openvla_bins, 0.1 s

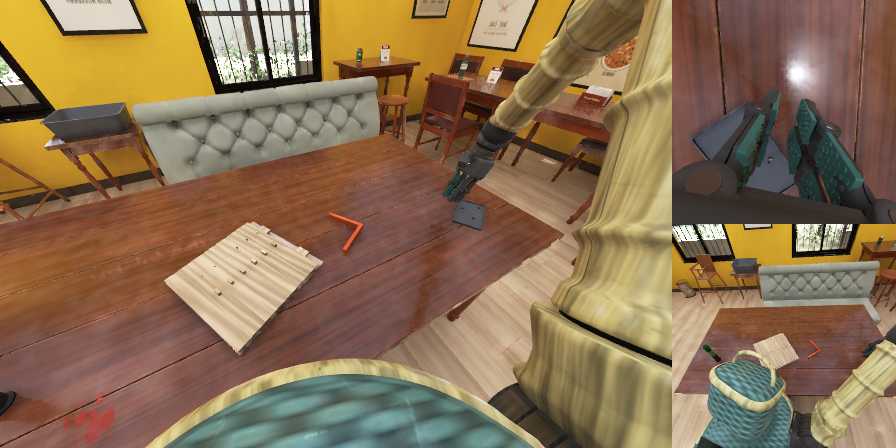R 411 -103 785, -25 74 63, -19 -67 71, 20. Base. Camera 550, 0 -72 -69

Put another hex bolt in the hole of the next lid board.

139 132 135 129 131 125 46 128 128 128
